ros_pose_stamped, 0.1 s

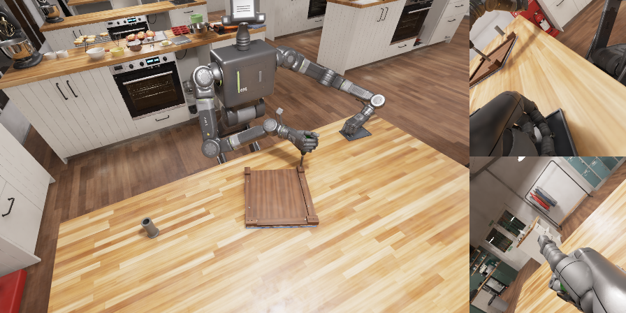R 462 137 220, 38 92 -2, 92 -38 -2, 0, tips 65 95 80, 22 45 74, 5 44 75, -12 43 74, -29 48 76. L 319 494 -2, 0 -11 -99, 6 99 -11, 0, tips 18 -40 105, 19 -54 107, 6 -43 67, -10 -41 59, -21 -40 53. Base. Camera 1013 -469 850, -68 25 -69, 41 91 -7
right_pose: {position: {x: 0.4618, y: 0.1366, z: 0.2198}, orientation: {x: -0.598, y: -0.391, z: -0.578, w: 0.394}}
right_gripper: {position: 0.0000}
right_thumb: {thumb_x: 0.0655, thumb_y: 0.0953, thumb_z: 0.0796}
right_index: {index_x: 0.0217, index_y: 0.0453, index_z: 0.0744}
right_middle: {middle_x: 0.0047, middle_y: 0.0445, middle_z: 0.0746}
right_ring: {ring_x: -0.0117, ring_y: 0.0428, ring_z: 0.0744}
right_little: {little_x: -0.0289, little_y: 0.0476, little_z: 0.0764}
left_pose: {position: {x: 0.3188, y: 0.4937, z: -0.0019}, orientation: {x: 0.029, y: 0.998, z: -0.053, w: 0.001}}
left_gripper: {position: 0.0000}
left_thumb: {thumb_x: 0.0182, thumb_y: -0.0403, thumb_z: 0.1047}
left_index: {index_x: 0.0193, index_y: -0.0536, index_z: 0.1066}
left_middle: {middle_x: 0.0063, middle_y: -0.0432, middle_z: 0.0666}
left_ring: {ring_x: -0.0098, ring_y: -0.0406, ring_z: 0.0590}
left_little: {little_x: -0.0212, little_y: -0.0397, little_z: 0.0535}
base: {forward: 0.0000, left: 0.0000, turn_left: 0.000}

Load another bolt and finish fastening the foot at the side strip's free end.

right_pose: {position: {x: 0.4617, y: 0.1368, z: 0.2200}, orientation: {x: -0.599, y: -0.392, z: -0.576, w: 0.393}}
right_thumb: {thumb_x: 0.0639, thumb_y: 0.0956, thumb_z: 0.0800}
right_index: {index_x: 0.0219, index_y: 0.0456, index_z: 0.0708}
right_middle: {middle_x: 0.0048, middle_y: 0.0452, middle_z: 0.0717}
right_ring: {ring_x: -0.0118, ring_y: 0.0435, ring_z: 0.0727}
right_little: {little_x: -0.0289, little_y: 0.0474, little_z: 0.0757}
left_pose: {position: {x: 0.3187, y: 0.4938, z: -0.0024}, orientation: {x: 0.029, y: 0.998, z: -0.053, w: 0.001}}
left_thumb: {thumb_x: 0.0182, thumb_y: -0.0447, thumb_z: 0.1029}
left_index: {index_x: 0.0203, index_y: -0.0486, index_z: 0.1035}
left_middle: {middle_x: 0.0063, middle_y: -0.0432, middle_z: 0.0641}
left_ring: {ring_x: -0.0098, ring_y: -0.0413, ring_z: 0.0573}
left_little: {little_x: -0.0208, little_y: -0.0398, little_z: 0.0526}
